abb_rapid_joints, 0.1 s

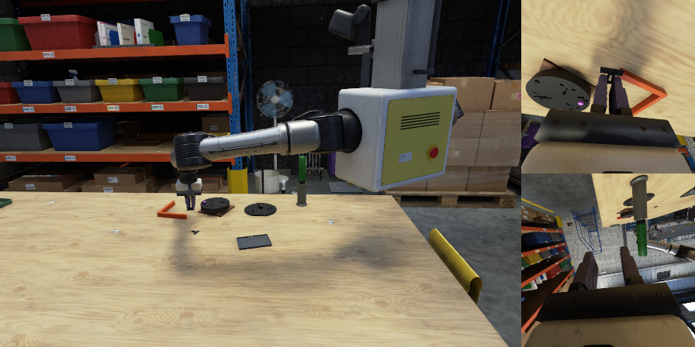R joints 90 66 -121 127 -133 1 -157, 433 -170 166, 38 82 -43, -91 42 0, 38. L joints 77 67 -99 82 88 -66 -7, 520 512 66, 5 -1 -100, 39 92 1, 8. Torso joints 303. Base. Camera -702 802 583, 85 -42 -31, -45 -89 -3
T_ROB_R: MoveAbsJ [89.8,65.8,-120.8,126.8,-133.2,0.8,-156.8], vmax, fine, tool0;
T_ROB_R: g_MoveTo 37.7;
T_ROB_L: MoveAbsJ [77.1,66.7,-98.7,81.5,87.7,-66.1,-7.3], vmax, fine, tool0;
T_ROB_L: g_MoveTo 8.0;
Set_torso [302.6];
Set_base [0.0,0.0,0.0];

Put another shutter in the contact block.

T_ROB_R: MoveAbsJ [89.8,65.8,-120.9,126.7,-133.3,0.8,-156.8], vmax, fine, tool0;
T_ROB_L: MoveAbsJ [78.0,62.8,-98.1,84.5,86.0,-69.5,-13.7], vmax, fine, tool0;
T_ROB_L: g_MoveTo 5.8;
